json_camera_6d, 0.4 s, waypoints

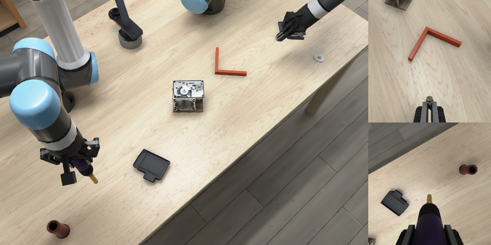R -260 92 822, -1 45 89, -98 19 -10, 35. L 382 -339 1301, -56 41 72, -31 -91 28, 3. Camera 1163, 0 -46 -89
{"right": {"position": [-0.260, 0.092, 0.822], "rotation": [0.217, 0.870, -0.442, -0.976, 0.191, -0.103], "gripper": 0.035}, "left": {"position": [0.382, -0.339, 1.301], "rotation": [-0.772, 0.064, -0.632, -0.308, -0.908, 0.283], "gripper": 0.003}}

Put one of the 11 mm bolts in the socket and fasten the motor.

{"right": {"position": [-0.144, -0.010, 0.817], "rotation": [0.237, 0.867, -0.438, -0.971, 0.211, -0.109], "gripper": 0.023}, "left": {"position": [0.300, -0.232, 1.216], "rotation": [-0.595, -0.150, -0.789, -0.193, -0.927, 0.321], "gripper": 0.000}}
